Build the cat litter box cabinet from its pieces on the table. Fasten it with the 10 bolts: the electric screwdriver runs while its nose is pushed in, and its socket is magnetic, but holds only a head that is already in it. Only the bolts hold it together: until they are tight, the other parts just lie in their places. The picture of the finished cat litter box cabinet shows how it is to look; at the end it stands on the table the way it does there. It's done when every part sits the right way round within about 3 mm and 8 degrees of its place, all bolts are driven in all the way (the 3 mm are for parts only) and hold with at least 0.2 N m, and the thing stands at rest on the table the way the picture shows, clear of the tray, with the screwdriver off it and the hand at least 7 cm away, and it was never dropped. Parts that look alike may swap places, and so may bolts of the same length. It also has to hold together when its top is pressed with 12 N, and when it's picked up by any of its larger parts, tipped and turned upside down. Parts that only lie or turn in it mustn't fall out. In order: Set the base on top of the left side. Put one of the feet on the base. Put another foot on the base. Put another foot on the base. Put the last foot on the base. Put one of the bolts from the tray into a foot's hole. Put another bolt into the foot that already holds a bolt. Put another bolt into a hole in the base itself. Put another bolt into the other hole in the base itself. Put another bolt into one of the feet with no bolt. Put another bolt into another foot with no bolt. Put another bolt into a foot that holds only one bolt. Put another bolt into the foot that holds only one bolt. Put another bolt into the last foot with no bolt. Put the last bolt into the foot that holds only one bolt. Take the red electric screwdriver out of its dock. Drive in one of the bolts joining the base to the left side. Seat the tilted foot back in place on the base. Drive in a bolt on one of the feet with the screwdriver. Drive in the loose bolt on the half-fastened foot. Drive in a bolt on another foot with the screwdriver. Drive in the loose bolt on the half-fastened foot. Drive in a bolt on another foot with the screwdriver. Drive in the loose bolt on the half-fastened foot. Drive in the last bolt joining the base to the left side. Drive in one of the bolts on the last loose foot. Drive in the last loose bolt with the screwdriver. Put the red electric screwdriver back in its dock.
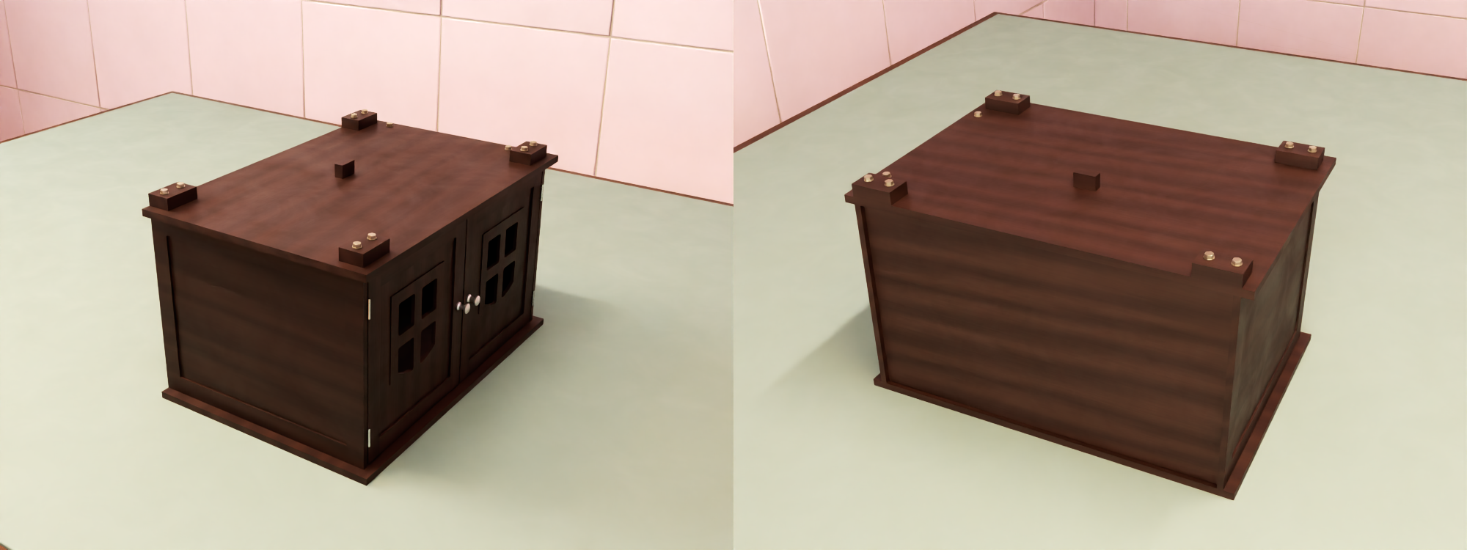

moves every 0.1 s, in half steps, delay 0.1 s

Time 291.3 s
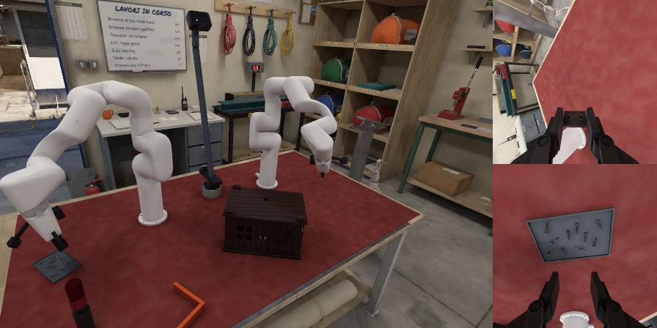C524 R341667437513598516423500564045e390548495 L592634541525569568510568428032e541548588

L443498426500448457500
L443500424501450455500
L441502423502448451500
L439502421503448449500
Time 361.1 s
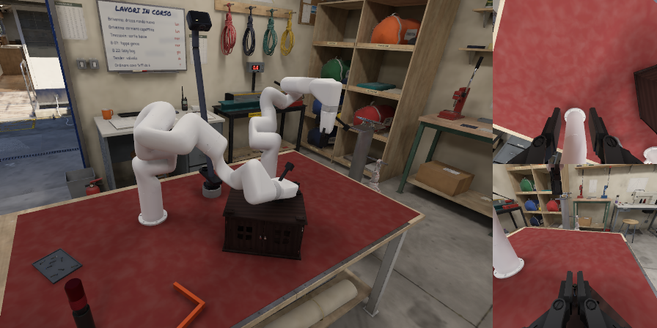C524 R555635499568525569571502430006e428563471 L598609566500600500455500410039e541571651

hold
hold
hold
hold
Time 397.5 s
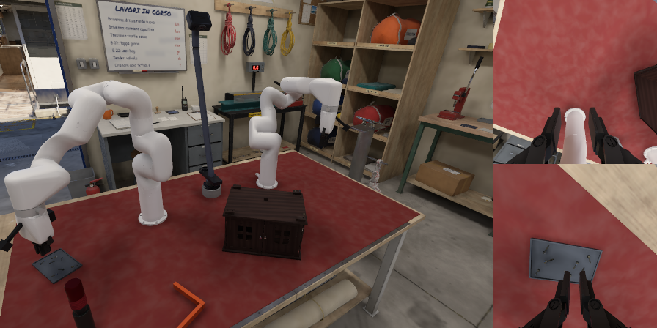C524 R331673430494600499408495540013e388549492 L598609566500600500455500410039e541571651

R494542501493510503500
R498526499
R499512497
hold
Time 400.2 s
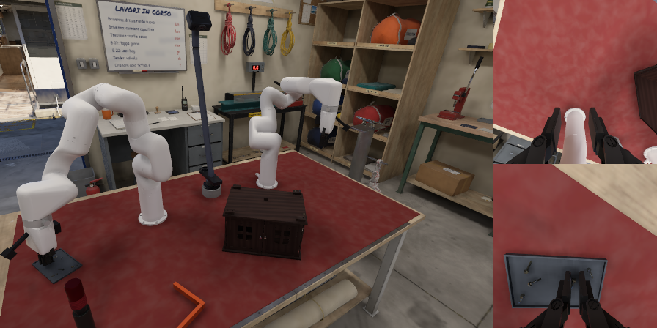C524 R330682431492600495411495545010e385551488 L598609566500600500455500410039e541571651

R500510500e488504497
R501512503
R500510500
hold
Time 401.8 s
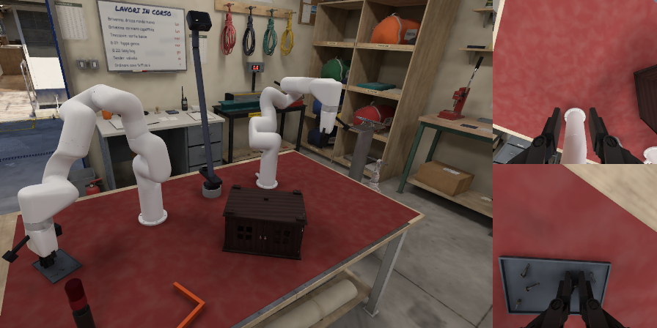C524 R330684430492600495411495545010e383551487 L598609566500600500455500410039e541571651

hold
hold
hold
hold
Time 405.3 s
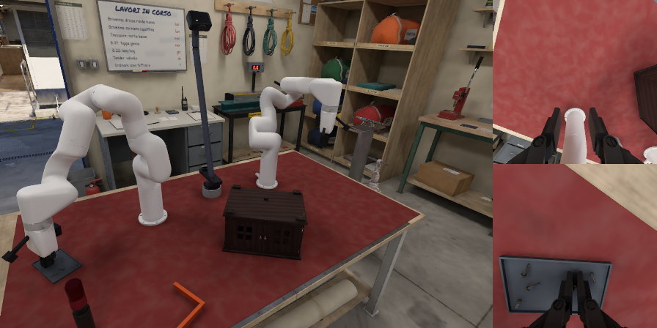C524 R330684431493600496411496545006e383551487 L598609566500600500455500410039e541571651

R504482498500498500500
R512472493501494498500
R528462487504488498500
R546452478506480494500
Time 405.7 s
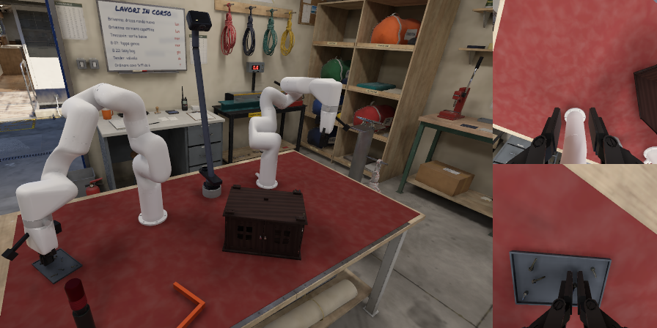C524 R333679429494600497409496541006e386550490 L598609566500600500455500410039e541571651

R565444471510474492500
R578438465509468489500
R588434462511464488500
R585436465512464486500
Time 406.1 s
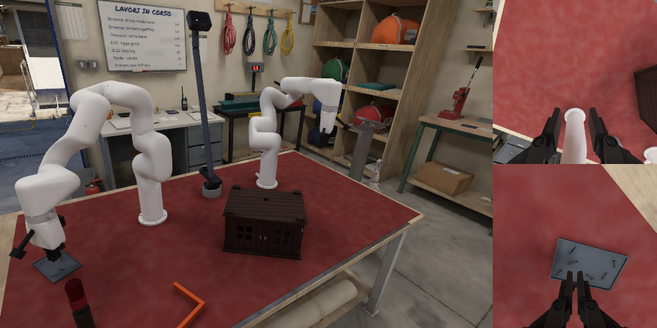C524 R348667423500600502402500520006e393548497 L598609566500600500455500410039e541571651

R581442468512468486500
R580444466509468487500
R586442464507466486500
R592444463508466484500
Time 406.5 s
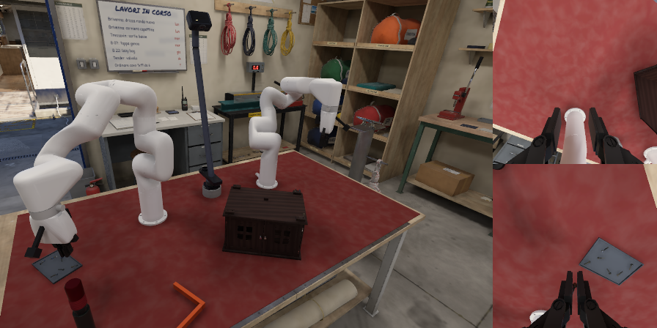C524 R365655416508599509400508497006e397547499 L598609566500600500455500410039e541571651

R594444464508464484500
R593446465507466483500
R595450469505466482500
R597454473505466482500
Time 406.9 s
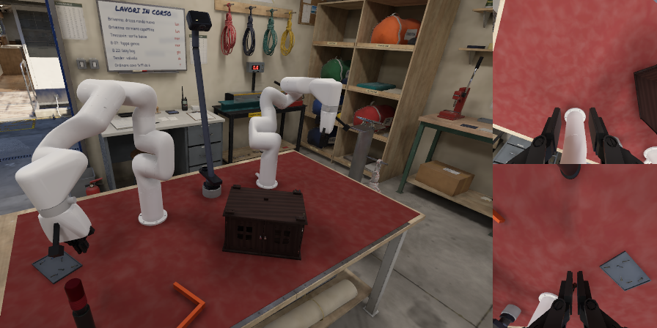C524 R384644409515597516406519474006e397547497 L598609566500600500455500410039e541571651

R596460478505468482500
R597466480505468482500
R602472484503468481500
R610476486502468479500
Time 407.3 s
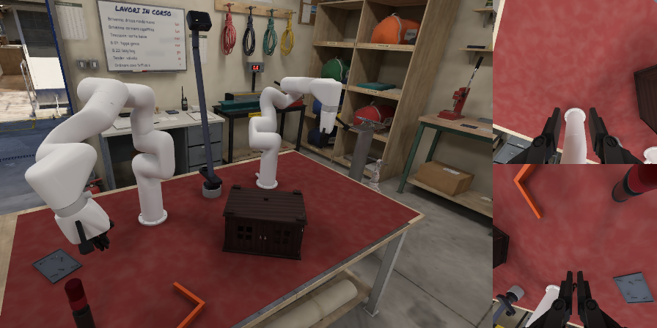C524 R402637406522595522415530456006e398548494 L598609566500600500455500410039e541571651

R610484494503468478500
R608490500503468478500
R608496504500470478500
R605498507497470479500
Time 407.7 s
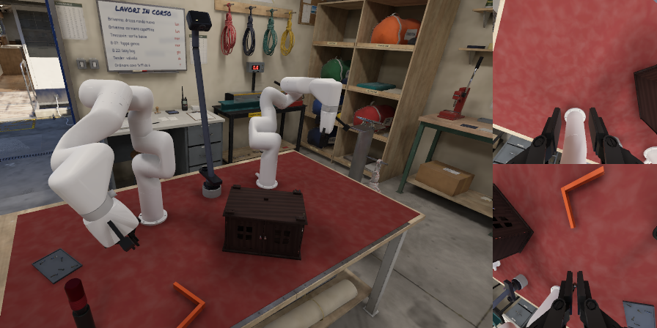C524 R427634405530590530435543437006e399549488 L598609566500600500455500410039e541571651

R602498512498472477500
R603500518498470477500
R607500523498470474500
R604500524497472476500
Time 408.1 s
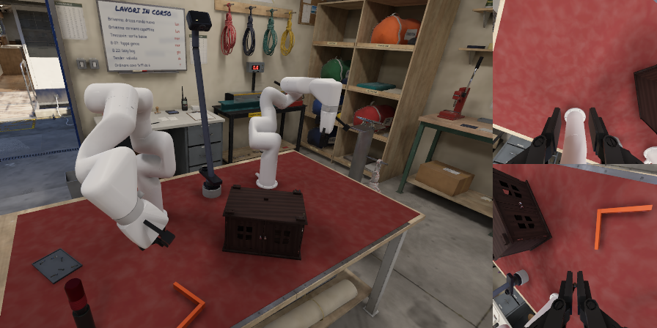C524 R446634408536586536455549426006e400550485 L598609566500600500455500410039e541571651

R604500528498472474500
R605498534495472475500
R598500536495474475500
R598500541495474475500
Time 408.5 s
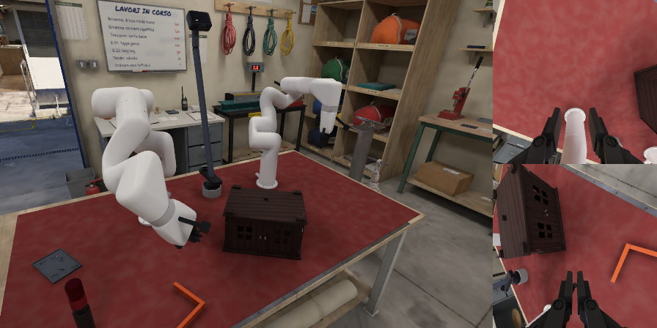C524 R470634415544580542483553417006e404551482 L598609566500600500455500410039e541571651

R596502547495474475500e507504490
R597500552494476472500
R595500556493476471500
R595500563493476471500
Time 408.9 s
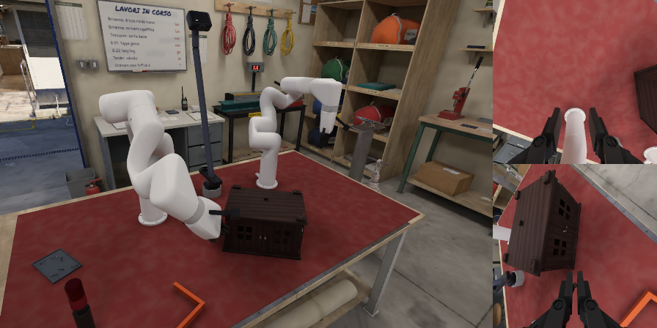C524 R490634425549573548509551414006e406552480 L598609566500600500455500410039e541571651

R589498564492478473500
R581500563492480473500
R578500566491480470500
R580500575491478470500
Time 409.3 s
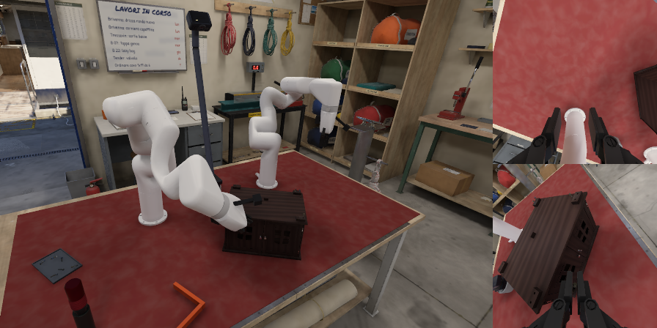C524 R508634439555565552532541415006e408552480 L598609566500600500455500410039e541571651

R580500579491478470500
R577500580489480469500
R577498580488482468500
R577498582488482468500
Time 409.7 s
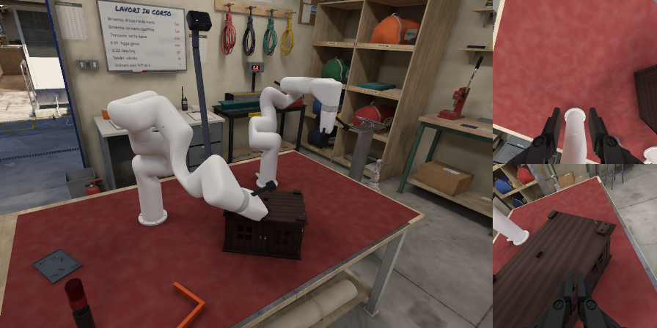C524 R524634455560557557553526419006e412553479 L598609566500600500455500410039e541571651

R574498580488484471500e514510486
R567498576488486471500
R569496577489486469500
R575498583488484468500
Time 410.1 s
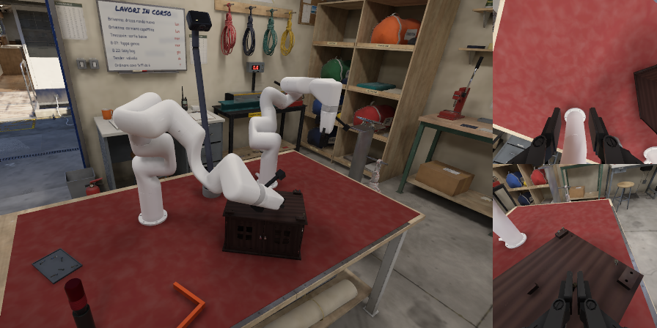C524 R539633472564548560566507425006e416556475 L598609566500600500455500410039e541571651

R575498583488486468500
R572498579488488468500
R562502570488490471500
R552504559489492476500
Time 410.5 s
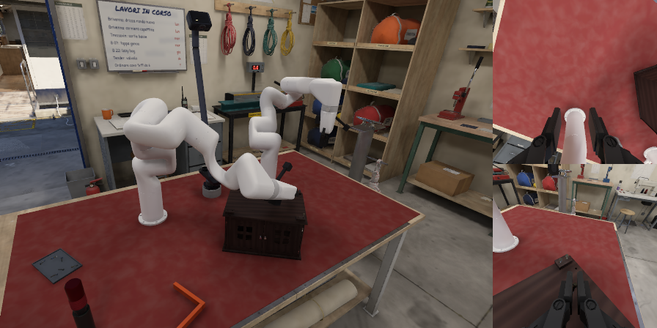C524 R554633488567539564573485433006e423561469 L598609566500600500455500410039e541571651

R535510538492496483500
R522512524495496489500
R509514508
R503510499
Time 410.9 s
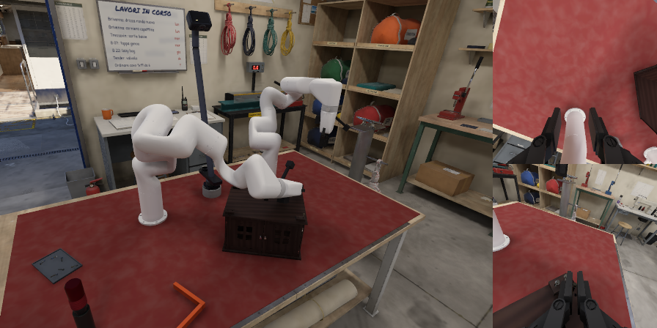C524 R559635494568536564573477436006e428565467 L598609566500600500455500410039e541571651

hold
hold
R500500500
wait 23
R505500496
R509502494
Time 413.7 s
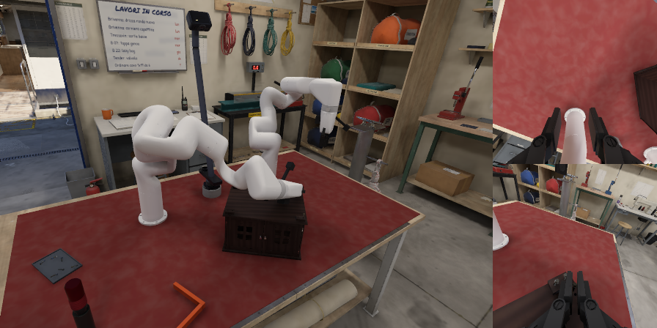C524 R559636494568536564573477436006e428565466 L598609566500600500455500410039e541571651

R509504494
R504504498
R502504501
R501504498
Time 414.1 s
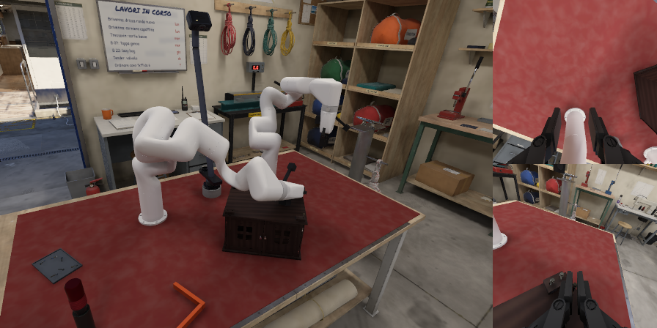C524 R560637493568536564573477436006e429567466 L598609566500600500455500410039e541571651

R500506500
R498506499
R500506500
R500506500
